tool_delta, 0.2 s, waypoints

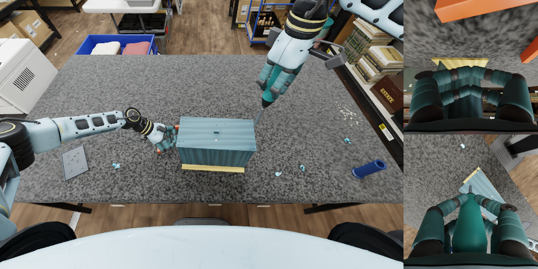R 176 282 309, 0 100 0, -71 0 -71, 9, tips 21 -12 129, 19 13 129, -19 7 128, -19 -8 128. L -116 626 344, 66 75 -4, 5 0 100, 0, tips 19 6 108, 19 -5 108, -19 -6 108, -19 6 108. Base. Head 0 58. Camera 1439, 0 85 53, 100 0 0

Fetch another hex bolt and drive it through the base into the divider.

R538442499500501500491t497522488i500467478m500472479r500528480 L502499460501535500501t500504501i500495501m500495501r500505501 B500500500
